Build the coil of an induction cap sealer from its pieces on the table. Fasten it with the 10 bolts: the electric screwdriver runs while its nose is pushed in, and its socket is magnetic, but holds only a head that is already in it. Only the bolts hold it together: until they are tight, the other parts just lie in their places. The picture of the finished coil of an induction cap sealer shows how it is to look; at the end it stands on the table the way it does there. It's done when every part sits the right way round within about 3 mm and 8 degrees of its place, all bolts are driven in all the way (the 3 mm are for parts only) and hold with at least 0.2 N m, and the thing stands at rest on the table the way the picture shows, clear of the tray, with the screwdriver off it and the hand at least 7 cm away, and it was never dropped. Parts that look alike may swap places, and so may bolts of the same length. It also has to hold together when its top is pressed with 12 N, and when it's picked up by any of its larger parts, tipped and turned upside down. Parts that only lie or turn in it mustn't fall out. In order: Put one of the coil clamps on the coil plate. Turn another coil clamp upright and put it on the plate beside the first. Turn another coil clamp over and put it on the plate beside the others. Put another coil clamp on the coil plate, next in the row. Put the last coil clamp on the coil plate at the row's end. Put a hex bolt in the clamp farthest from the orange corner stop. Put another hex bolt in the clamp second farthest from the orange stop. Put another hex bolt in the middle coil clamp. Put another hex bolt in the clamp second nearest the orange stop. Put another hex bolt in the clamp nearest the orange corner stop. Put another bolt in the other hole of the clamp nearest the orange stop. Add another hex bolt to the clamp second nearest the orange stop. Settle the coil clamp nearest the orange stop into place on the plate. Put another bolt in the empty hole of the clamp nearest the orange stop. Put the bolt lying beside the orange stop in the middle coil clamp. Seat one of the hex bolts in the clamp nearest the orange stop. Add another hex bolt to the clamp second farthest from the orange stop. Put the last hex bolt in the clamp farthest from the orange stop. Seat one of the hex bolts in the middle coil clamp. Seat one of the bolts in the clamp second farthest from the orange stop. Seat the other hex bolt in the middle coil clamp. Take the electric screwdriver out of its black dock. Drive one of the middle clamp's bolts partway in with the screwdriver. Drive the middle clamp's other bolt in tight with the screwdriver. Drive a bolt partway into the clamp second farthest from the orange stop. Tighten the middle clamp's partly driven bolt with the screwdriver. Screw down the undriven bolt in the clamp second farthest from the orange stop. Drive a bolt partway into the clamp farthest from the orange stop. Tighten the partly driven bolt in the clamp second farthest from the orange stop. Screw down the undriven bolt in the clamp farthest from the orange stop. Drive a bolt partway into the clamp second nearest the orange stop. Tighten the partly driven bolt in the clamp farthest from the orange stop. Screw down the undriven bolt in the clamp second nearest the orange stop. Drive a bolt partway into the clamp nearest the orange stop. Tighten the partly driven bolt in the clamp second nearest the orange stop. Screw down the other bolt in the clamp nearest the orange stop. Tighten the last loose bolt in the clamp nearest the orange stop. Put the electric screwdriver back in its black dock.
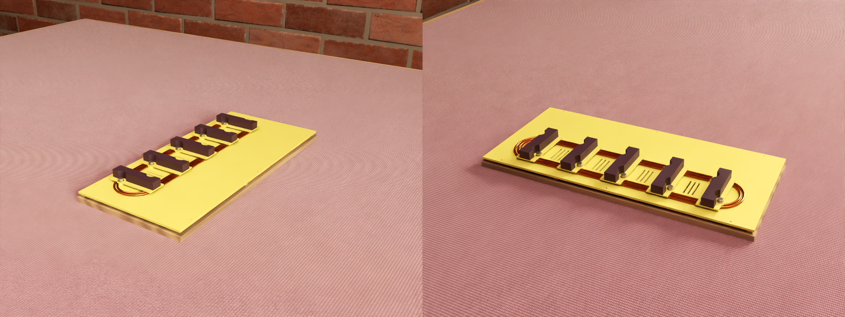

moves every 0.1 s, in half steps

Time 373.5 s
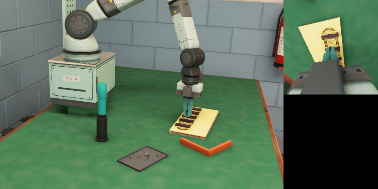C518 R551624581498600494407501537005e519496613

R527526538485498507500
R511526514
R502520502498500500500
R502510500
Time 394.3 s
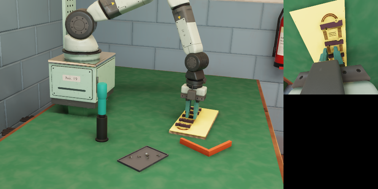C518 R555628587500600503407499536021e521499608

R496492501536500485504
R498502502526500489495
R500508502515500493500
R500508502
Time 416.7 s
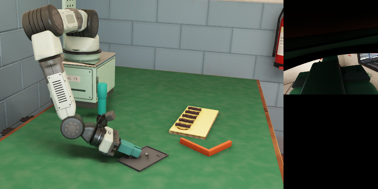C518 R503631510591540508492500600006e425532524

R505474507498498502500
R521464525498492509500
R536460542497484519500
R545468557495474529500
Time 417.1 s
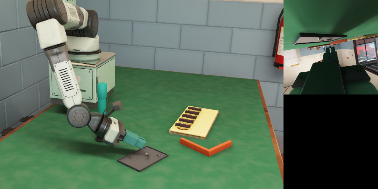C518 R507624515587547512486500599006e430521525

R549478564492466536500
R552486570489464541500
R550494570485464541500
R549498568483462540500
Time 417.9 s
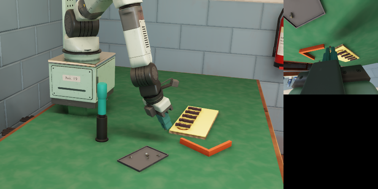C518 R528621544535589528437501578006e483494549

R550506570471462532500
R547506568467464529500
R545506565466466527500
R547508567464464525500
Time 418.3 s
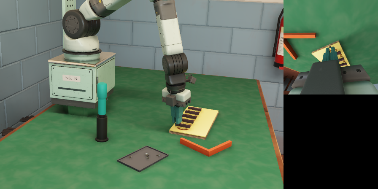C518 R539622559509599511418501558006e508491579

R549512566465464521500
R551516568468468516500
R544520559476476513500
R529524537485488507500
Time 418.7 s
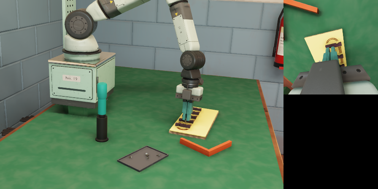C518 R549626573496599489407500537006e521498610

R513526516494496501500
R505520503
R500510500
hold
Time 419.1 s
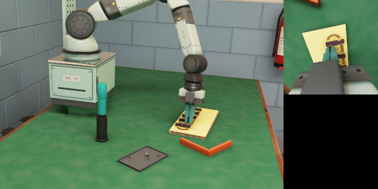C518 R551630574495599486407501536006e523503614

hold
hold
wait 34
R500500500498500502500
R498500500497502505500
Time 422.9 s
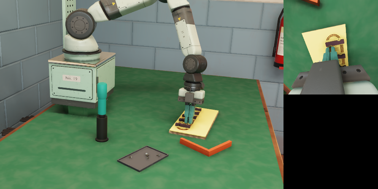C518 R551630574495599486407500536006e523503614

R498500500495504505500
hold
hold
hold
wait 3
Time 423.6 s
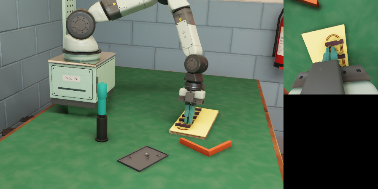C518 R550630574492598484407499537006e523504617

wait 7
R500502500
R500504500
R500508500
R500508500
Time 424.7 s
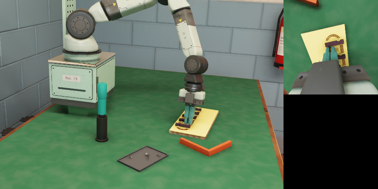C518 R550631574492598484407499537006e524505617

hold
hold
hold
hold
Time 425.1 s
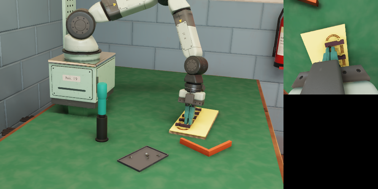C518 R550631574492598484407499537006e524505617

hold
hold
hold
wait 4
R500500500500500500496
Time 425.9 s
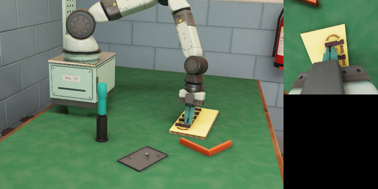C518 R550631574492598484407499537006e524505617

R500502500500500500497
R500504500
R500504500500500500509
hold
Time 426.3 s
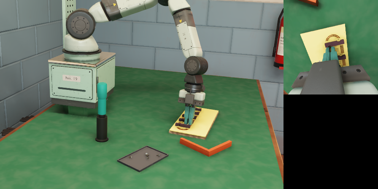C518 R550632574492598484407499537005e524506617

R500502498500500500509
hold
hold
hold
hold
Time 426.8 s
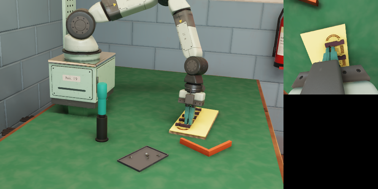C518 R550632574492598484407499537005e524506617

hold
R500500500
hold
hold
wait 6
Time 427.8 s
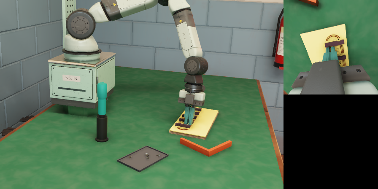C518 R550632574492598484407499537005e524506617

R500500500500500500516
hold
hold
hold
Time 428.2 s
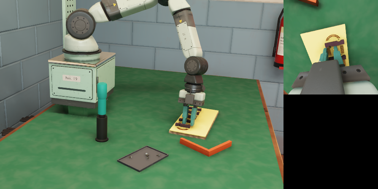C518 R550632574492598484407499537021e524506617

hold
hold
hold
hold
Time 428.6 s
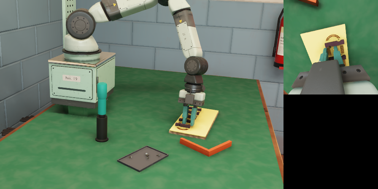C518 R550632574492598484407499537021e524506617

hold
hold
hold
hold
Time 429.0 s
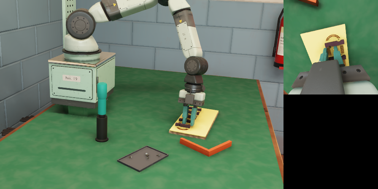C518 R550632574492598484407499537021e524506617

hold
hold
hold
hold
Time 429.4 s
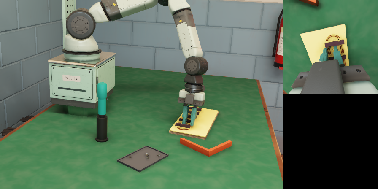C518 R550632574492598484407499537021e524506617

hold
hold
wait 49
R500496500
R500488502
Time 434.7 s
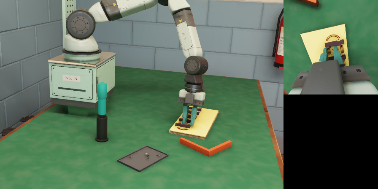C518 R550631574492598484407499537021e524505617

R497480496502500500500
R487474482504498499500
R473472464511496496500
R461478446521492492500
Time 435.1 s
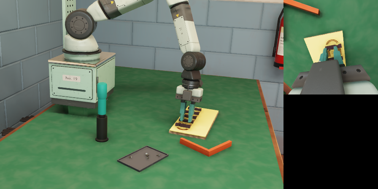C518 R546626569495599490406499535021e521499610

R453484433531488490504
R448490428535486489500
R444492427537486489500
R446494431537486489500
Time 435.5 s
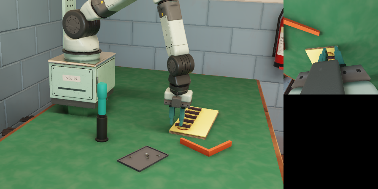C518 R535623554503599515403499525025e508493577

R446494427537486491500
R450498426537486491500
R450498426537486493500
R448500430538486495503
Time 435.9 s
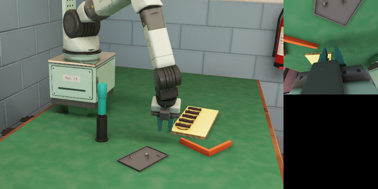C518 R524622538505591542401499514025e494501553

R446504431538486495500
R446510427538486495500
R452516430534486498497
R457526435528488499500
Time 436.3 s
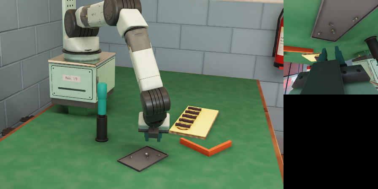C518 R512625522502576565400500503024e484520537

R465534445522492500500
R482534471
R495530493504498501500
R500522500
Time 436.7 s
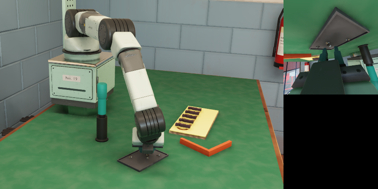C518 R508631516500570571400500500024e481539532

R500512502
R502504502
hold
hold
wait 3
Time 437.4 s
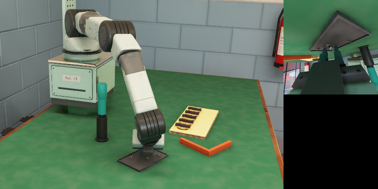C518 R509632517500570571400500500024e481540532

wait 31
R498500500
R498500502
hold
hold
hold
hold
hold
hold
hold
hold
hold
hold
hold
hold
hold
hold
hold
hold
hold
hold
hold
hold
hold
hold
hold
hold
hold
hold
R500500500500500500493
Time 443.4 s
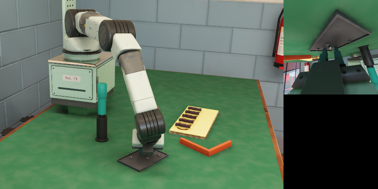C518 R508632517500570571400500500024e481540532

hold
hold
R500500500500500500493
hold
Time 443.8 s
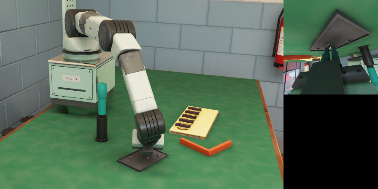C518 R508632517500570571400500500010e481540532

R500500500500500500497
hold
R500500500500500500497
hold
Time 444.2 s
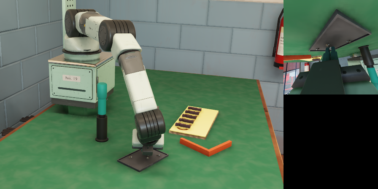C518 R508632517500570571400500500006e481540532

hold
hold
R500496500500496500500
R500492498500488500500
R498492500500472500500
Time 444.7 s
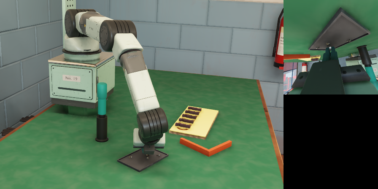C518 R508631517495570571400500493006e482540533

R496496503500458500500
R496498501500450500500
R498498500500446500500
R498500502500446500500
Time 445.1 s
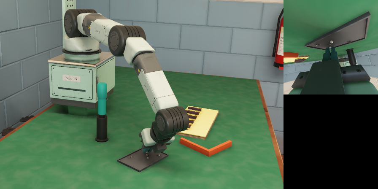C518 R508631517473571565408500461006e489544537

R498498500500446500500
R498498500500446500500
R500498500500446500500
R500498500500446500500
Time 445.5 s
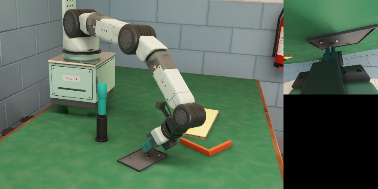C518 R508630517446571546435501424006e497544543

R500498498498444500500
R500500498498446500500
R502500498500444500500
R502500498500446500500
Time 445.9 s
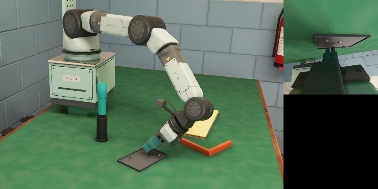C518 R507631517432571520471500404006e505537550

R504500499500446500500
R502500500500446500500
R502502500498446500500
R504502497498448500500
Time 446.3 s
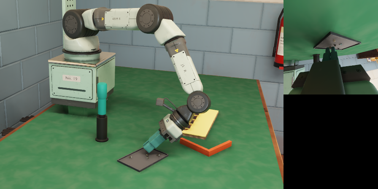C518 R508631516430571491512500401006e512529559

R504502497500448500500
R502504498500462500500
R502508500500484500500
R500506500500496500500
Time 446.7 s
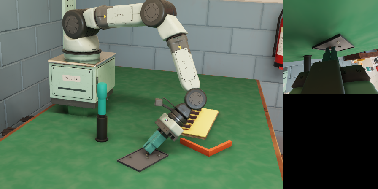C518 R508632516433571476534500406006e515524565

hold
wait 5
R500500500500500500518
hold
hold
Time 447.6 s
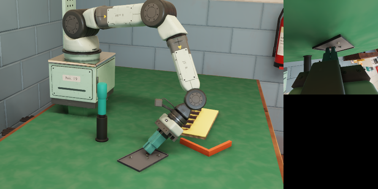C518 R508632516434571476534500406010e515524565

hold
hold
hold
R500500500498500502500
R500500500498500509500
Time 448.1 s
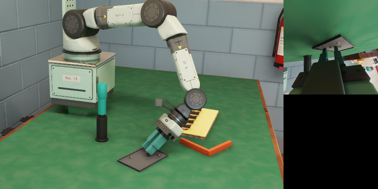C518 R508632516433570476534500406024e515525565

R502500502495500515500
R502498502492500522500
R502496500489500528500
R502498502487500531500
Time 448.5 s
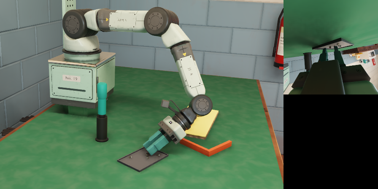C518 R509632516423557472534500406024e519534569

R502498502489500528500
R504498501492500522500
R502500500495500515500
R500500500498500509500
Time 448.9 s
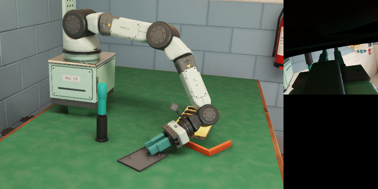C518 R509631516414542469534500406024e520546571

R500500500
hold
hold
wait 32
R500500500500498500483
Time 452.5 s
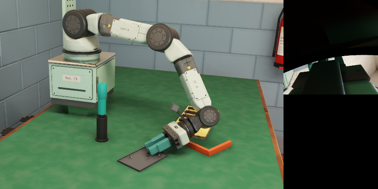C518 R509631516414540469534500406024e520547572

hold
hold
hold
hold
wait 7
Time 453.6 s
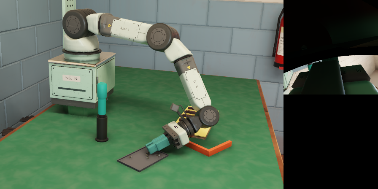C518 R509631516414540468534500406006e521546572

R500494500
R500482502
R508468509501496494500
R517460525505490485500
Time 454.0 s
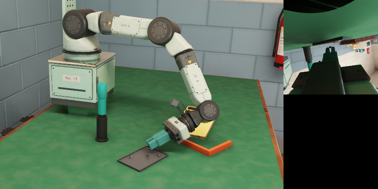C518 R510627518416543467537499407006e521541573

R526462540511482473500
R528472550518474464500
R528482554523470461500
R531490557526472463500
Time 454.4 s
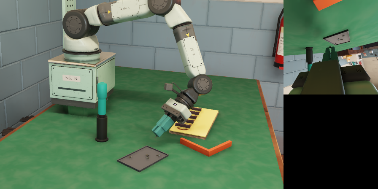C518 R516621529438568460554500416006e520515580

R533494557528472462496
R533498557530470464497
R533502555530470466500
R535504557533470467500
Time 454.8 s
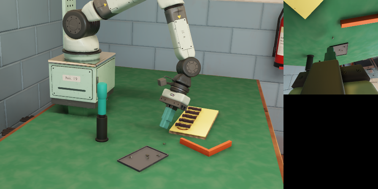C518 R523621540464587465570500428000e513498581

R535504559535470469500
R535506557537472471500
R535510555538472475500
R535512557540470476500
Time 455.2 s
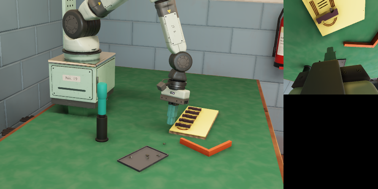C518 R532623554493599489586501449000e503491572

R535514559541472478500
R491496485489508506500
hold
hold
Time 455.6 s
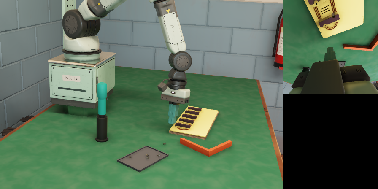C518 R532622554493599488586500448000e502490570

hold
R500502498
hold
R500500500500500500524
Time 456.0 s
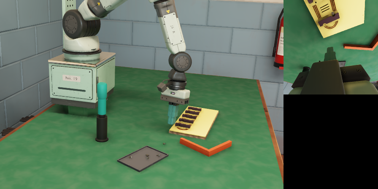C518 R532623554492599488586500448000e502491570

hold
hold
hold
hold
